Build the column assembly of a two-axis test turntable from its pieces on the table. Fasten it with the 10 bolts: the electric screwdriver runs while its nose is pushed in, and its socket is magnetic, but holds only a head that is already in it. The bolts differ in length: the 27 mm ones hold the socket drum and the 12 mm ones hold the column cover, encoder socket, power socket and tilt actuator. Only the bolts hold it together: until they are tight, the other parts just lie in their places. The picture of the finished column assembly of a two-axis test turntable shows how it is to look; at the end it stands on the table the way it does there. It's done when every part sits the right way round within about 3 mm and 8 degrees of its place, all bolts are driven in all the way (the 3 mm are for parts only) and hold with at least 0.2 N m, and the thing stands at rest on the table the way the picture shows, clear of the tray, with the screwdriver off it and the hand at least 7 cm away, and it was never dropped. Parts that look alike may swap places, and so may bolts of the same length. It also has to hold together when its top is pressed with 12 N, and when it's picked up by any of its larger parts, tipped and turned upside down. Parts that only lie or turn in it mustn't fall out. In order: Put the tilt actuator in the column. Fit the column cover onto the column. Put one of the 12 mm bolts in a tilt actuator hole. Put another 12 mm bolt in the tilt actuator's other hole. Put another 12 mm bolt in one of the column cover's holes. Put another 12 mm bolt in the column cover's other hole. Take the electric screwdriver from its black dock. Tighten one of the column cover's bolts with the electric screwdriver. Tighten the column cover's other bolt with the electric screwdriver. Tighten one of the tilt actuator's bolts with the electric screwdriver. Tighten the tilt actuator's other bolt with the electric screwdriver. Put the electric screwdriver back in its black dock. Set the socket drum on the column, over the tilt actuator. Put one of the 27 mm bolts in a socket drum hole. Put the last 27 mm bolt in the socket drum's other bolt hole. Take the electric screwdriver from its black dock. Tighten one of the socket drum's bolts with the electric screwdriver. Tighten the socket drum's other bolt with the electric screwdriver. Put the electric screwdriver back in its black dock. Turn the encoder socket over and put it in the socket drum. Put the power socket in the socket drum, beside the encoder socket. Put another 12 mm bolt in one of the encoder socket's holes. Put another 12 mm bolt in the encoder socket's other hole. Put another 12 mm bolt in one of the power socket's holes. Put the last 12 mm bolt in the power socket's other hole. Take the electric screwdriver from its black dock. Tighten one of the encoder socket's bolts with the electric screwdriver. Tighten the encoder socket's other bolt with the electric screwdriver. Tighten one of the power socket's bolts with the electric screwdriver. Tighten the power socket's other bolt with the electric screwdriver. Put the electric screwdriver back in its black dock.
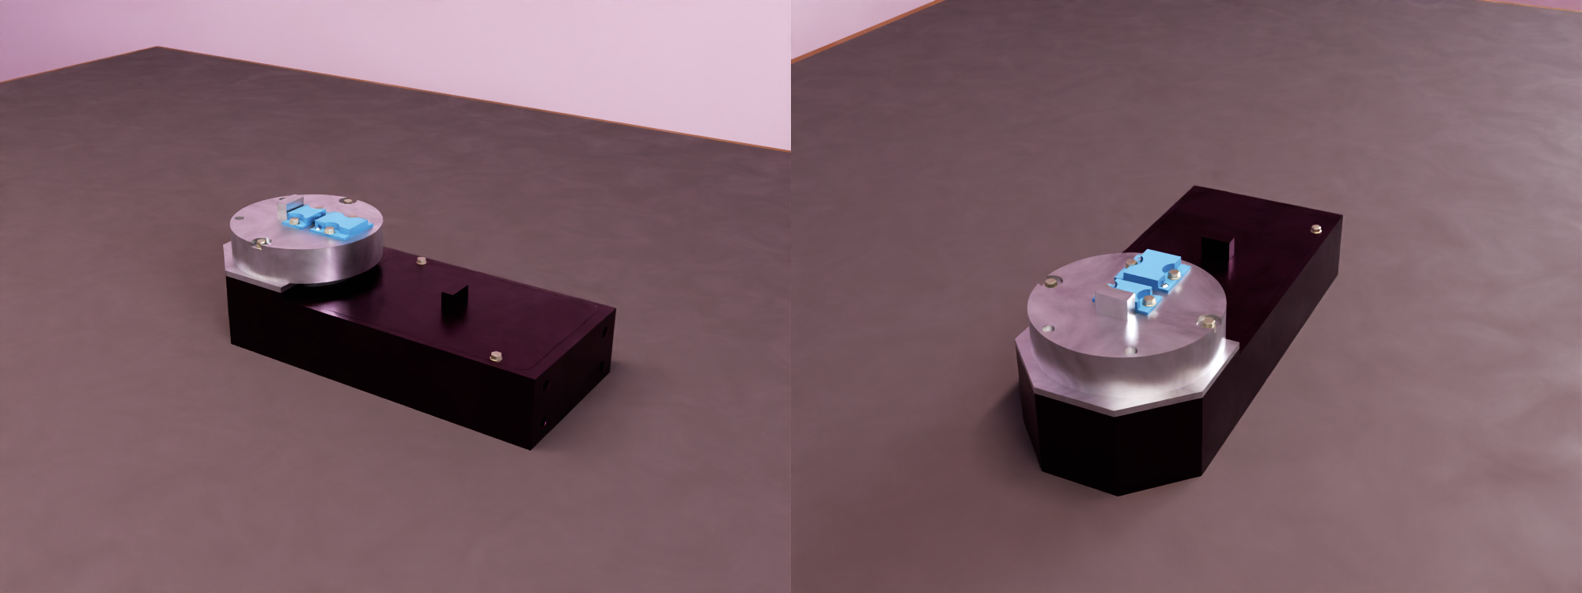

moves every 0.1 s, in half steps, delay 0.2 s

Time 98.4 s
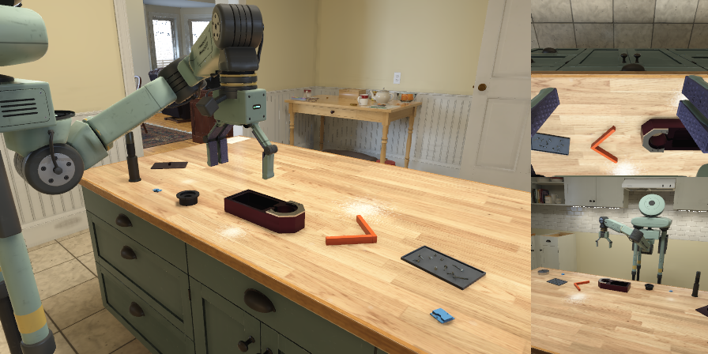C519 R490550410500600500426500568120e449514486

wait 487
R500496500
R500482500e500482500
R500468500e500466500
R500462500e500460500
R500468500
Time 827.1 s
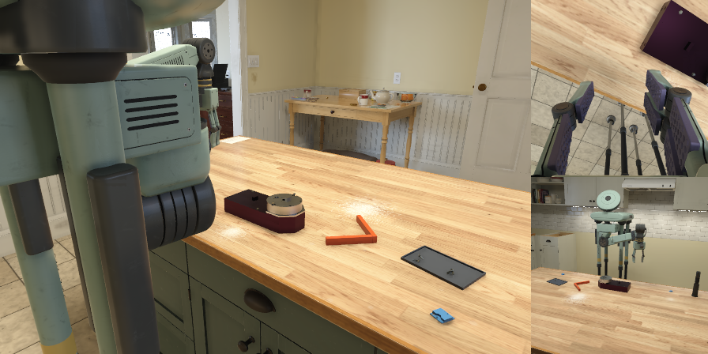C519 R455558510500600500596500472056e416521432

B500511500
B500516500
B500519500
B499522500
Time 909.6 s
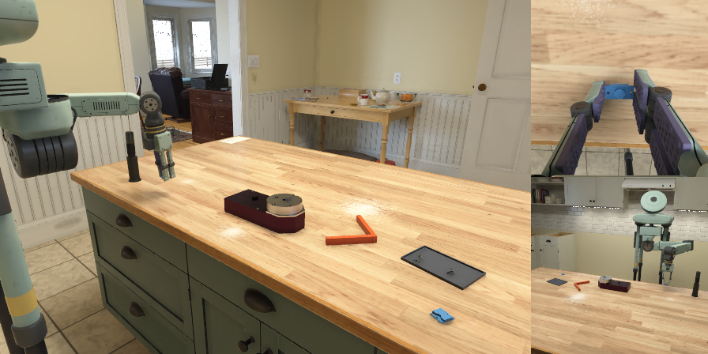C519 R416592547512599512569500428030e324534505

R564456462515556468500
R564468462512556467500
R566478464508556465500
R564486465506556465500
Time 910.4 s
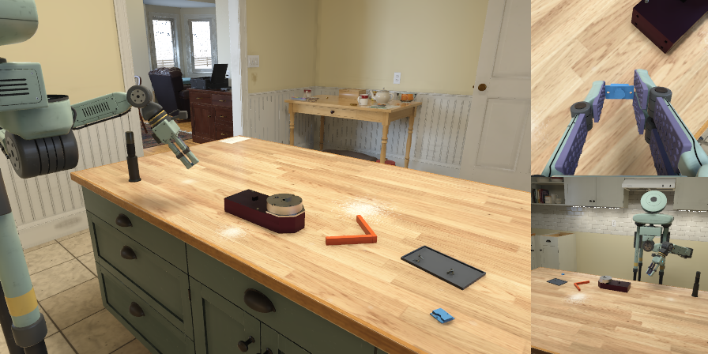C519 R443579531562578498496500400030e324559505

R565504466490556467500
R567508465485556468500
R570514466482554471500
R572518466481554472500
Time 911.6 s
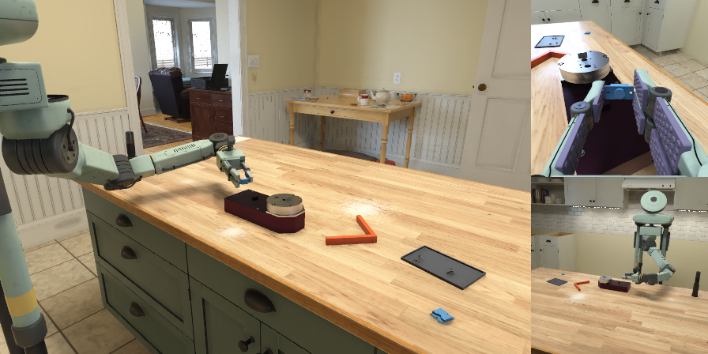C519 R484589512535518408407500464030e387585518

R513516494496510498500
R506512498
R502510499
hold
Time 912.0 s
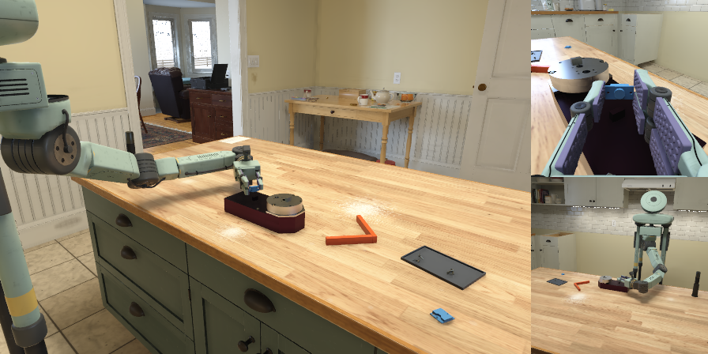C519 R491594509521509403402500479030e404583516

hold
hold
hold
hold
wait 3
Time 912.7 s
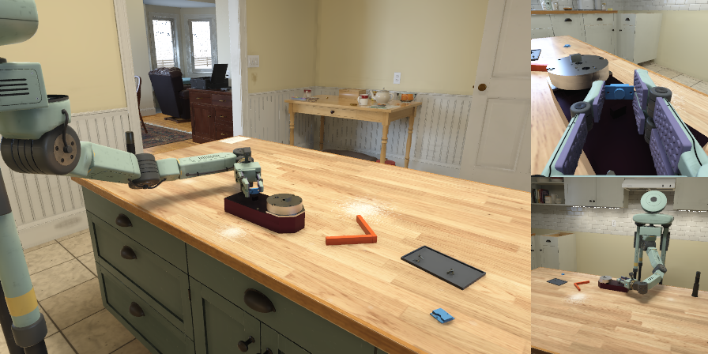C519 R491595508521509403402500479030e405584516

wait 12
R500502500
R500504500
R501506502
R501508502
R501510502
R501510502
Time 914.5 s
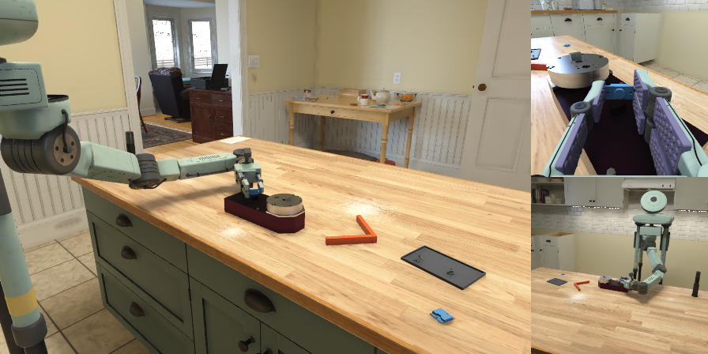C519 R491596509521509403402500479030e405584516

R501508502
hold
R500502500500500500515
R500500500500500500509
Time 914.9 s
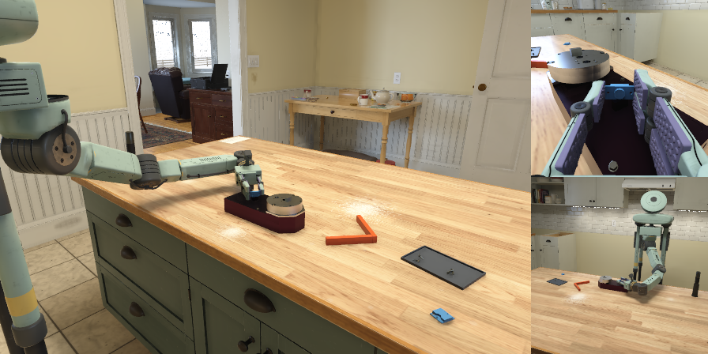C519 R491597509521509403402500479030e406584515

hold
R500500500
hold
R500498500507500502500
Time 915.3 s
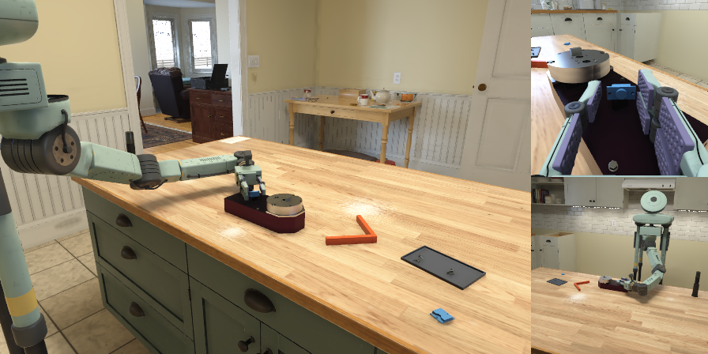C519 R491598509521509403402500479040e406584515

R500498497515500503500
R500496497525500506500
R500496497533500507500
R500494497536500507500
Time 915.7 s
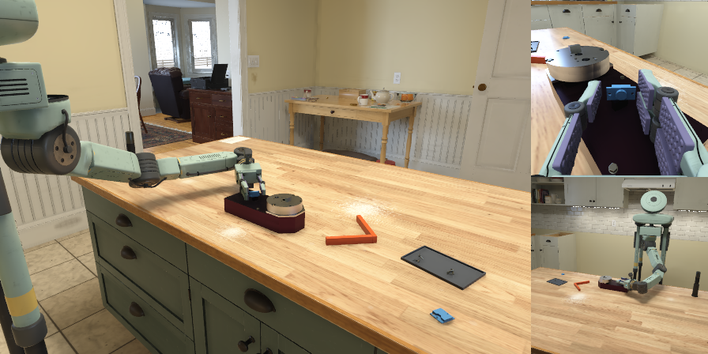C519 R491597508520516403402500479040e405583516

R500496497536500507500
R502496496536500507500
R500496497533500507500
R500496497533500507500
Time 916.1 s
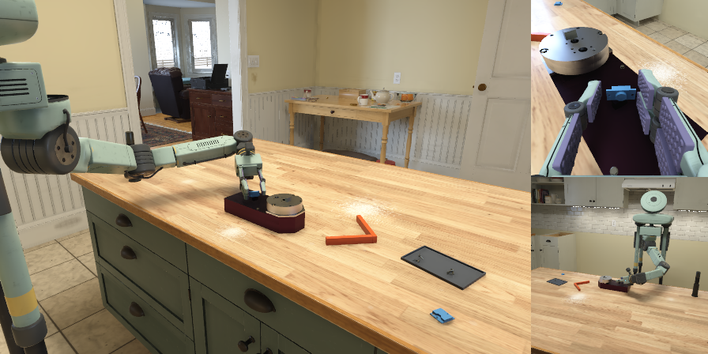C519 R492596508519541411402500480039e401577520

R500496497535500508500
R501496494535500508500
R501496494535500506500
R502498496535500506500
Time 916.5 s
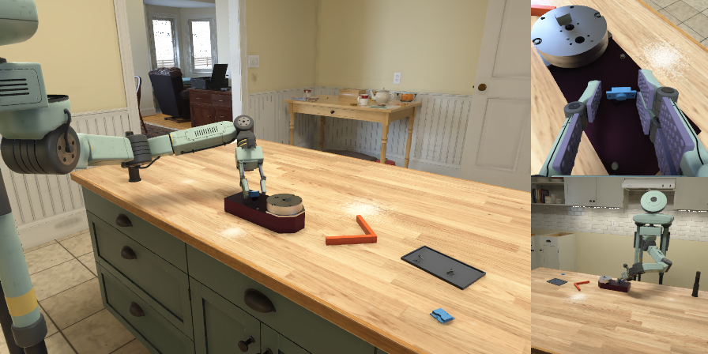C519 R492596507515566426402500480039e398568523

R502498496535500508500
R502498496535500508500
R500498497533500507500
R501498494533500507500
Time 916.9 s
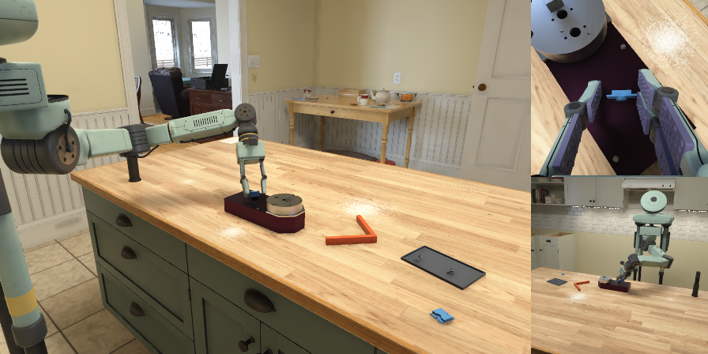C519 R492595506511583445402500480039e397559525

R501498494535500506500
R501498494535500506500
R502498496535500508500
R502498496535500508500
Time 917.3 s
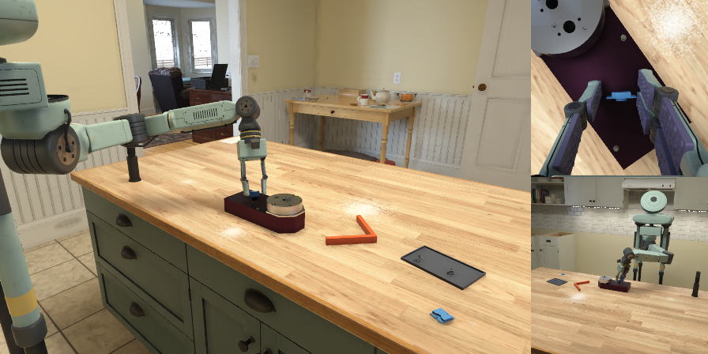C519 R492595505508593465402501480039e398553526

R501500494533500507500
R501500494533500507500
R501500494533500507500
R500500497531500506500
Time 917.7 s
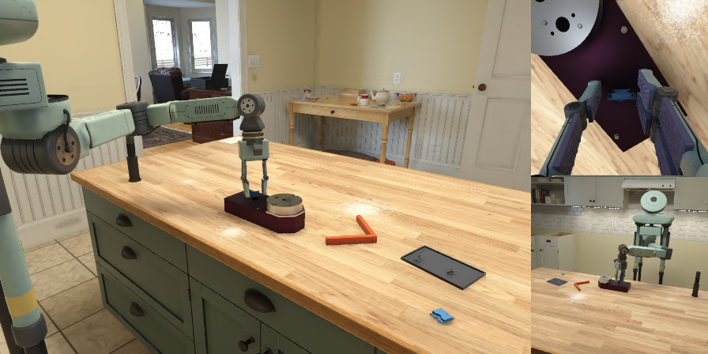C519 R492595504503599489402501480039e401544525

R500500497522500505500
R500500500512500503500
hold
hold
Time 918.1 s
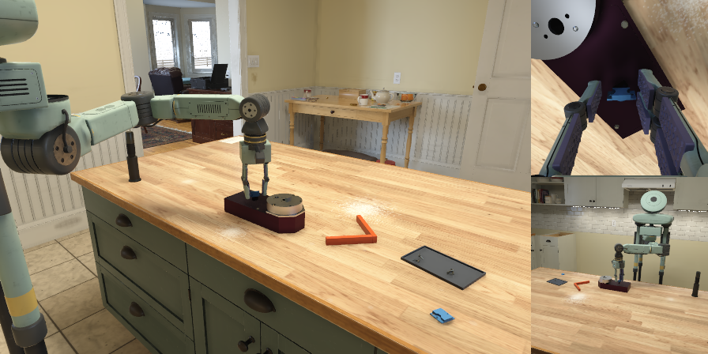C519 R493595503499600508402500480039e406537524

hold
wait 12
R498502501500494500500
R497502500500490500500
hold
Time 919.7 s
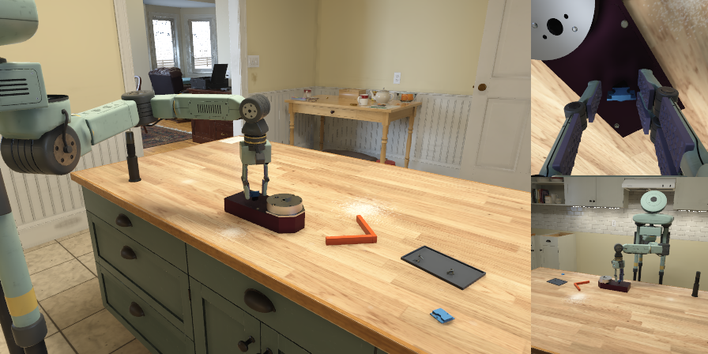C519 R493595503499600509402500480039e407536524

R500500500
R500500500500500500460
hold
R500500500
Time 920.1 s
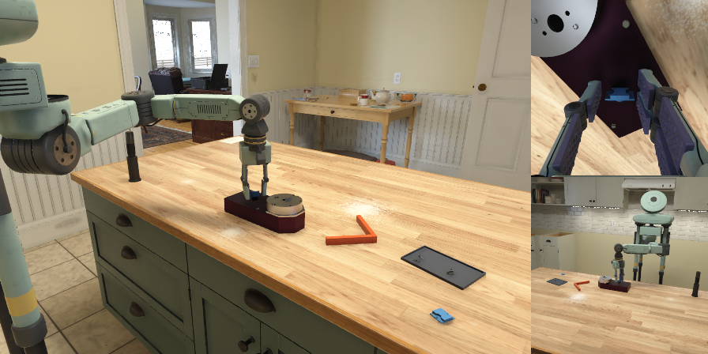C519 R492595503498600509403500476039e407536524

hold
hold
hold
hold
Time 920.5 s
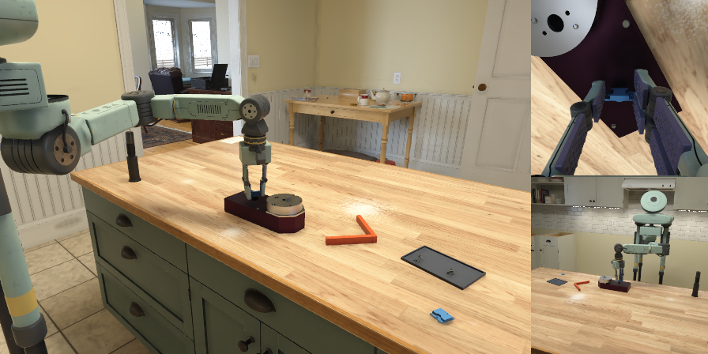C519 R492595503498600509403500476031e407536524

hold
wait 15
R500498500
R500496500497500500500
R501494502490500497500
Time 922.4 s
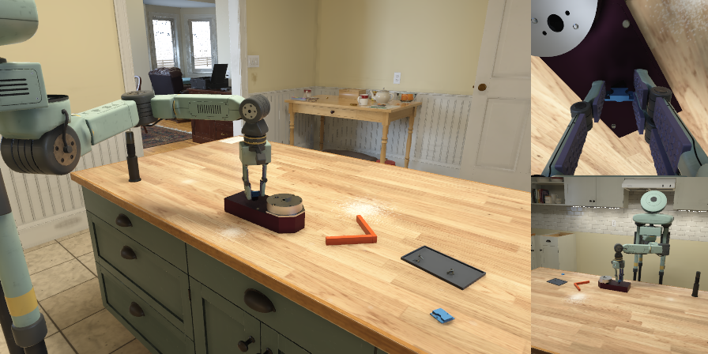C519 R492595503498600509403500476030e407536524

R500494503481500495500
R498494504472500494500
R497494505465500492500
R499496506463500491500
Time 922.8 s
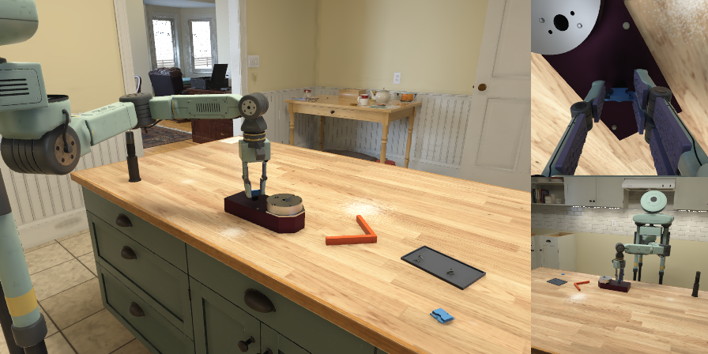C519 R492594504500600499403500476030e405538524

R499498506465500492500
R501500504467502493500
R501500504465502492500
R498502504465502492500
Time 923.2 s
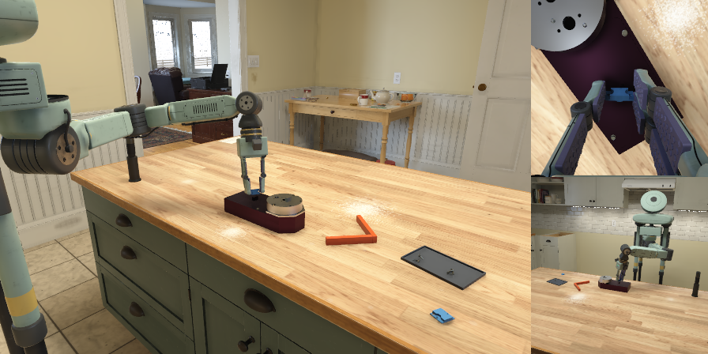C519 R492593505507596471403500476030e399548526

R498502504465500492500
R498502504465500492500
R499502506465500492500
R499502506467502493500
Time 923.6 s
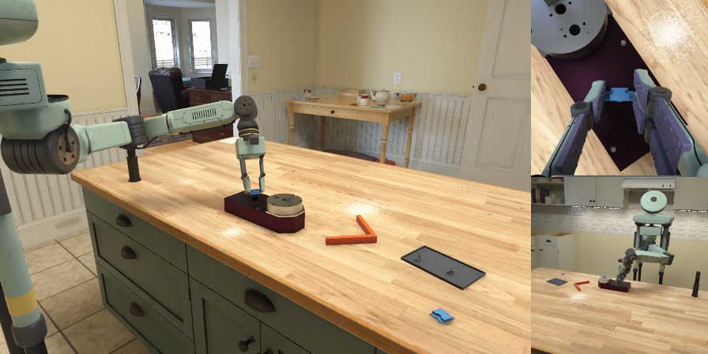C519 R492593506512584448403500477030e396557526

R501504504467502493500
R500504503465500492500
R500502503465500492500
R498502504465500492500
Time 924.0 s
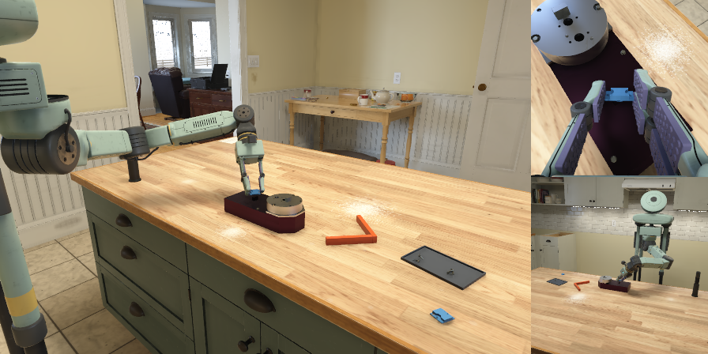C519 R492594507516568429402500478030e397566524

R500504503467502493500
R500506503467502493500
R501504504465502492500
R499504506465500492500
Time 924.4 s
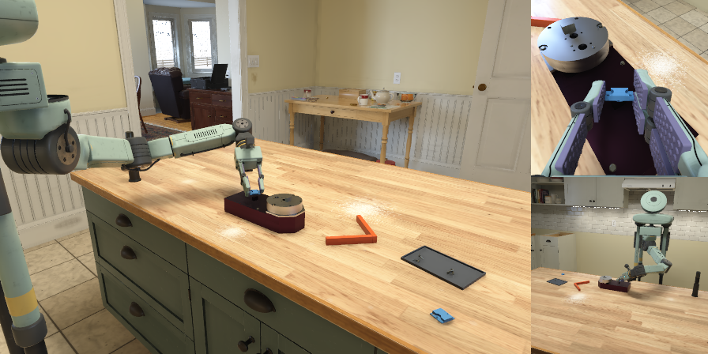C519 R491595508518548414402500479030e399573522

R500506503467500493500
R500510503467500493500
R500510503468502492500
R501508502474502493500
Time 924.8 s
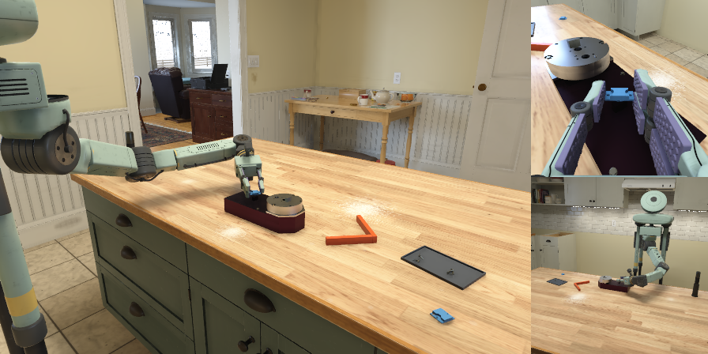C519 R491595509520527406402500479030e402579519

R500506500482500496500
R500506500492500499500
hold
hold
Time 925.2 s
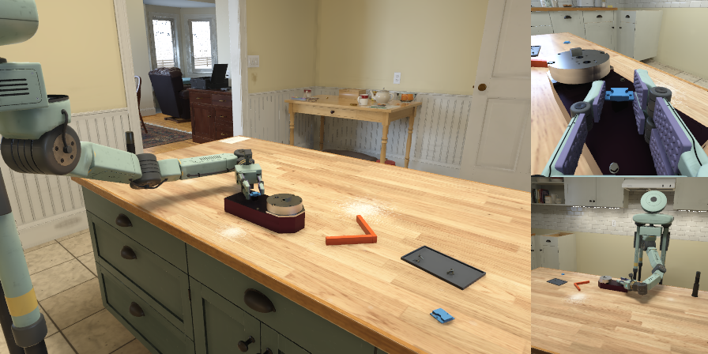C519 R491597509521510403402500479030e406584516

R502500499500500500515
R500500500500500500509
hold
hold
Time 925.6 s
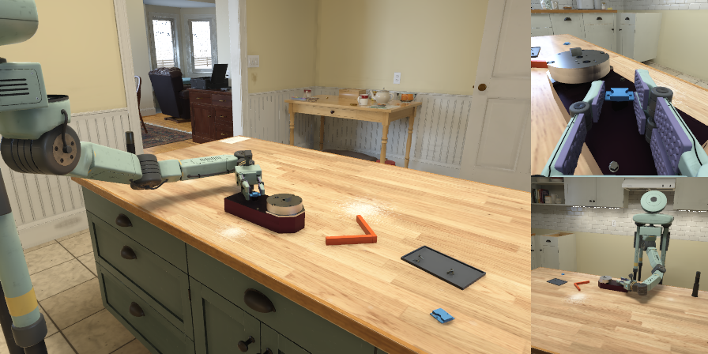C519 R492597509520509402402500480036e407584515

R500500500504500502500
R500500497510500503500
R500498497518500504500
R500496500529500505500
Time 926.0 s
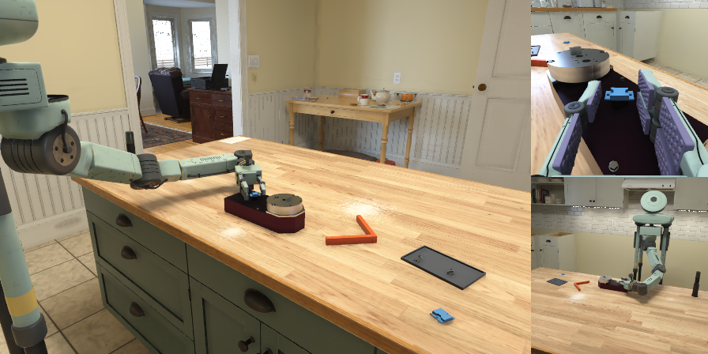C519 R491597509520511403402500480039e406584515

R500494500536500507500
R500494497536500507500
R500494497535500508500
R502494499536500507500e479458519
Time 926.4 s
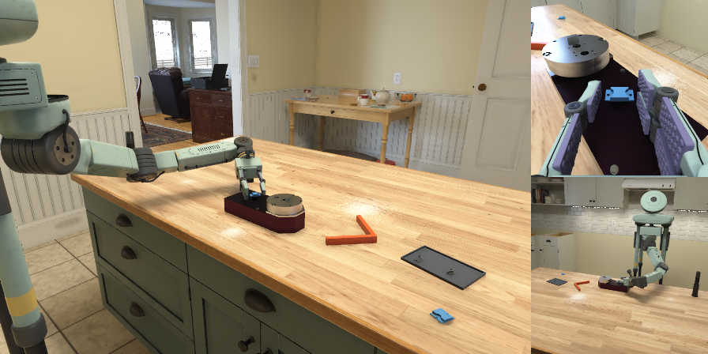C519 R491597508519535408402500480040e402578519

R500494500536500507500
R500494497536500507500
R500494497535500508500
R500494497536500507500
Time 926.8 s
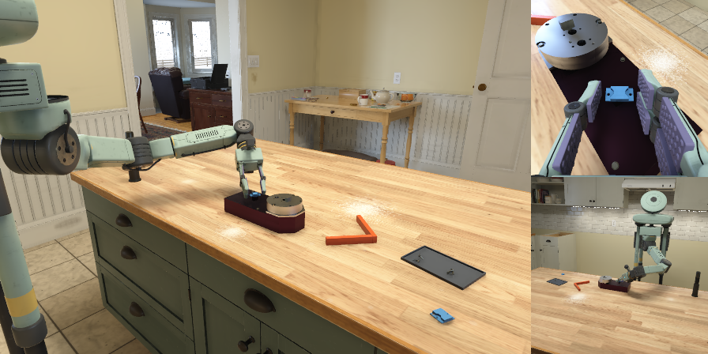C519 R492595508516559421402500480039e398569523

R502494496536500507500
R502496496536500507500
R502496499536500507500
R500496500536500507500
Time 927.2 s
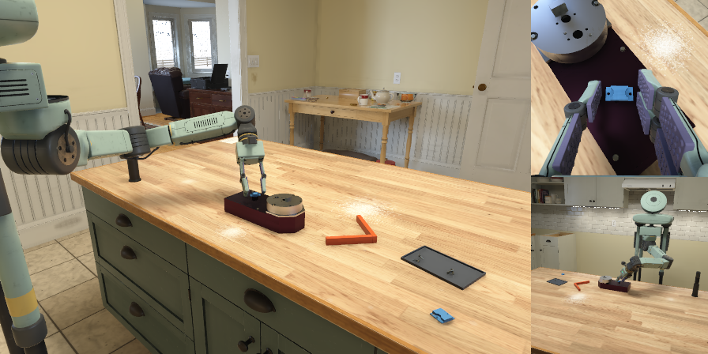C519 R492594507513576436402500480039e397563525

R500496497535500506500
R501496494533500507500
R499498496535500508500
R500496497536500507500
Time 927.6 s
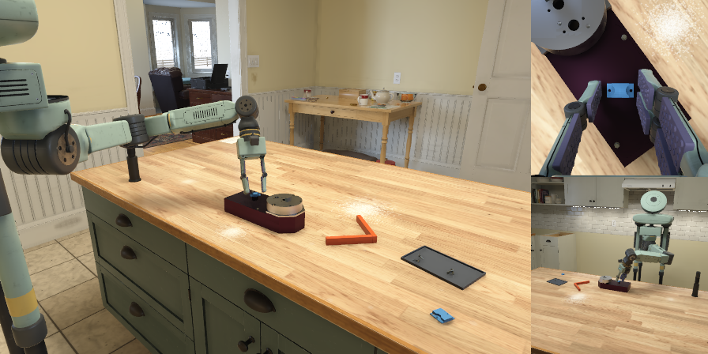C519 R492594507508592461402500480040e398551526

R500498497536500507500
R502498496535500508500
R502498496533500507500
R500498497527500505500
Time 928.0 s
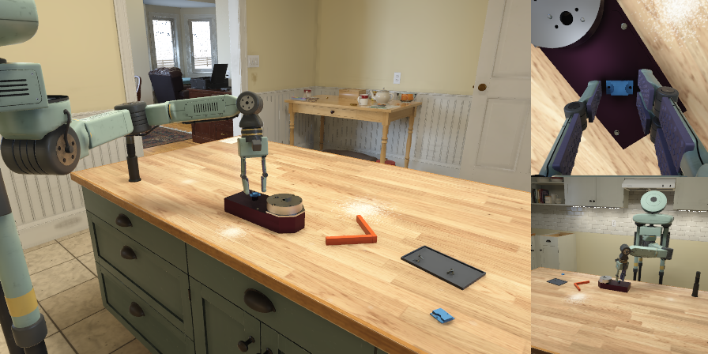C519 R492593506503599486402500480039e401542525

R499498498518500504500
R500500500
hold
hold
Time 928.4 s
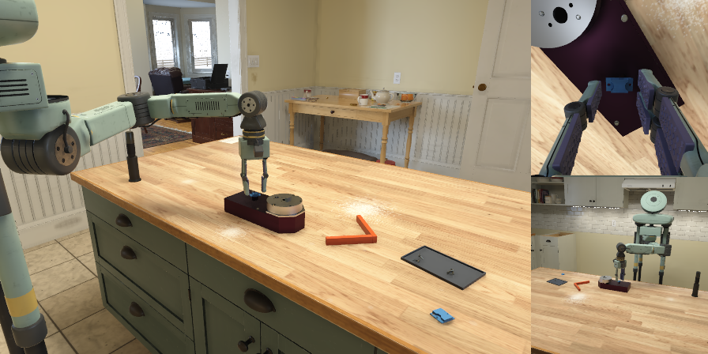C519 R492593505500600500402500480039e404537524

hold
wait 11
R500500500500500500486
R500502500
R500504500
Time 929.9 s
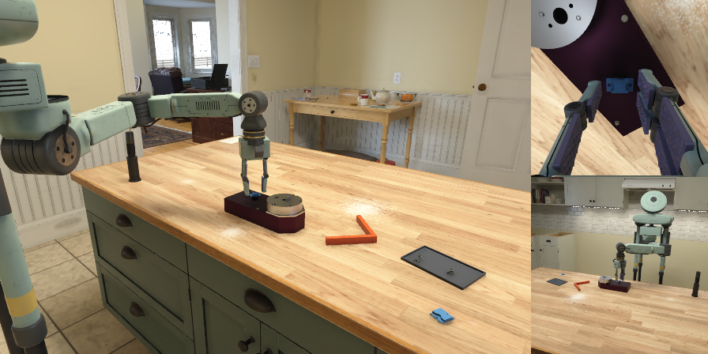C519 R492593505500600500402500480037e404537524

R500508500
R500510500
R500510500
hold
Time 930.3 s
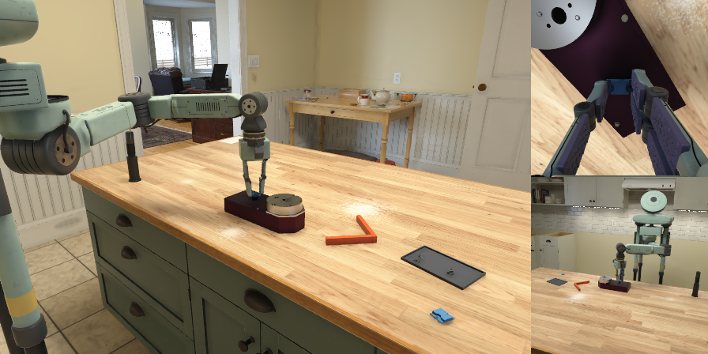C519 R492594505500600500402500480025e404537525

hold
R500500500500500500490
R500500500500500500490
R500500500500500500475
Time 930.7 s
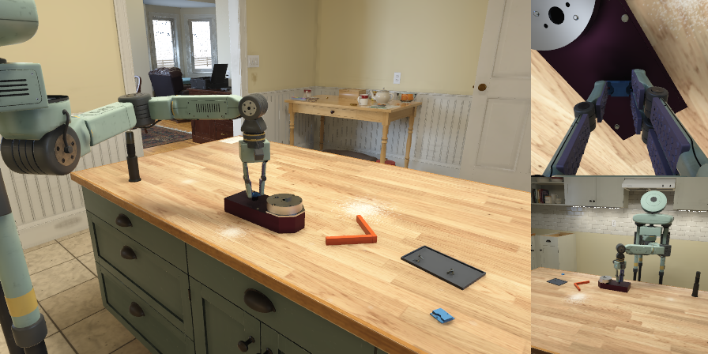C519 R492595505500600500402500480025e404538525

hold
hold
hold
hold
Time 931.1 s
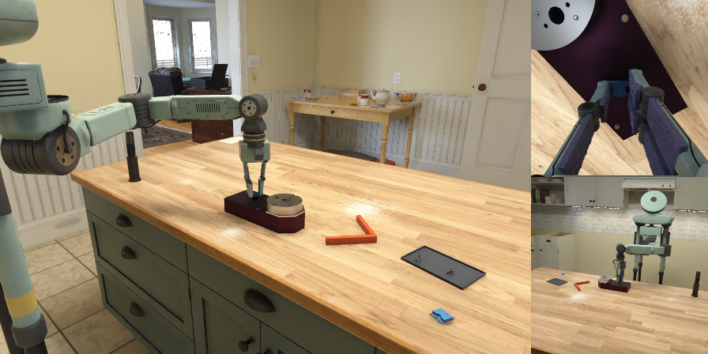C519 R492595505500600500402500480019e404538525

hold
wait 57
R500498500
R502484499500498500500
R503470495500496500500
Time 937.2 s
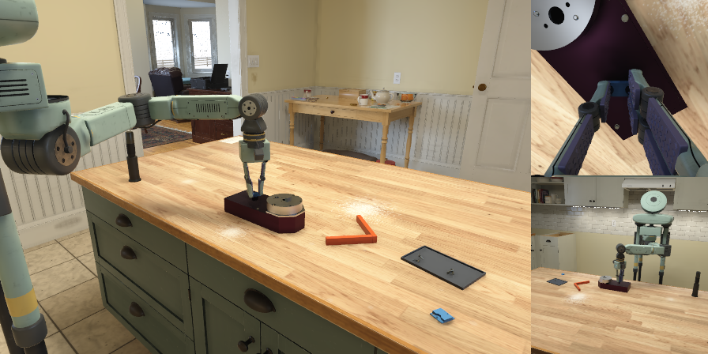C519 R492595505500600500402500480019e404538525

R513462487500490500500
R523464477500480500500
R535474470500472500500
R541486462500466500500
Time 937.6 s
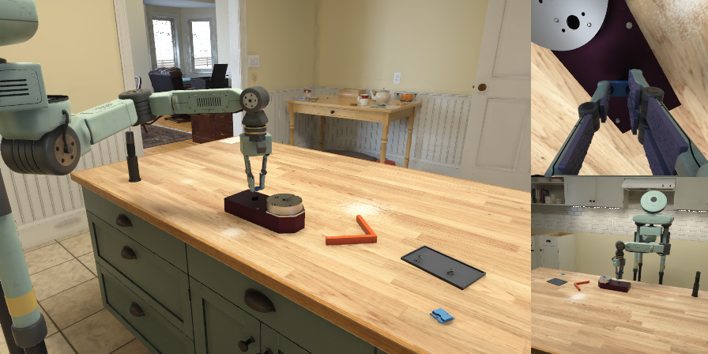C519 R494589504501600500403500475019e405535524

R543496461500462500500
R546500461500460500500
R546500461502462499500
R543500461502464499500
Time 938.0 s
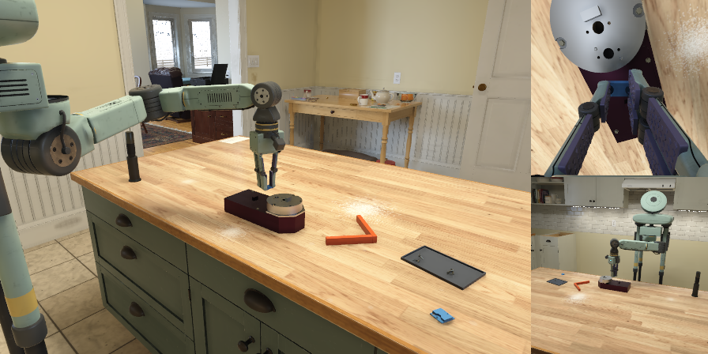C519 R504586495500600500415500448019e417532519

R537502466500470497500
R529506475499476498500
R518506484500482500500
R511506489500488500500
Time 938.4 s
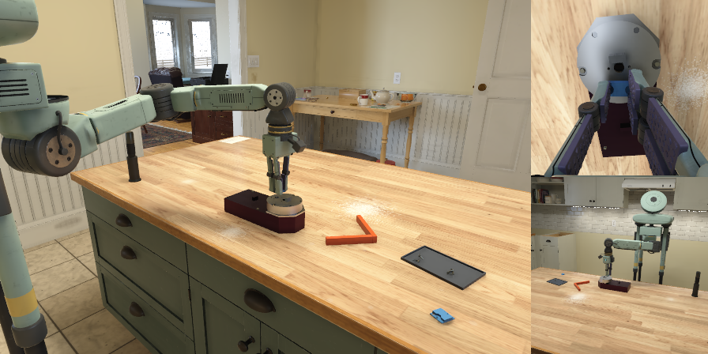C519 R512587488501600500428501430019e425531515

R505504496
R502506499
hold
R502502499
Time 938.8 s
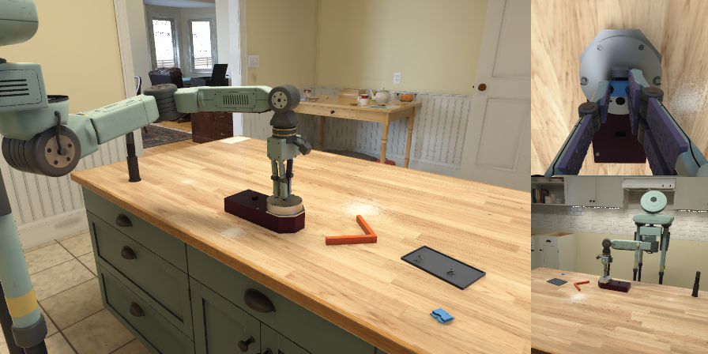C519 R513588487501600500432501427019e427531514

hold
R500500500
hold
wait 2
R500500500500498500500
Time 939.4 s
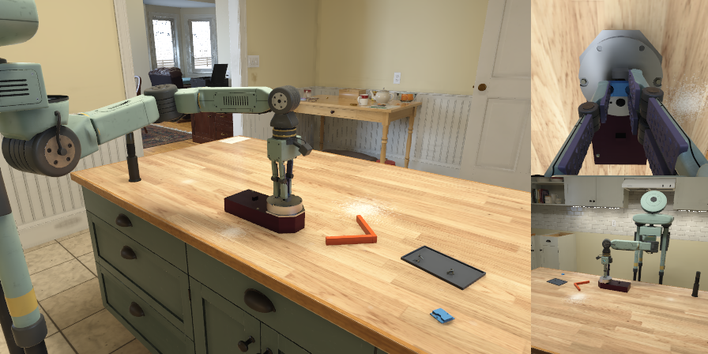C519 R513588487501600500432501427019e427532514

hold
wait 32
R502502499502500503500
R503506498506500508500
R502508496510500510500
